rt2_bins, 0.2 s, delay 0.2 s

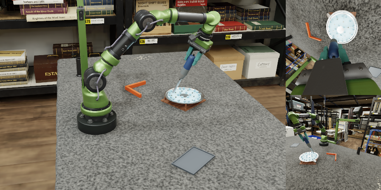R 454 115 989, -29 26 -92, 64 -67 -39, 34. Camera -90 -1337 1534, 19 88 -43, 98 -21 1

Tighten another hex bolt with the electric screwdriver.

0 119 147 133 111 106 129 255
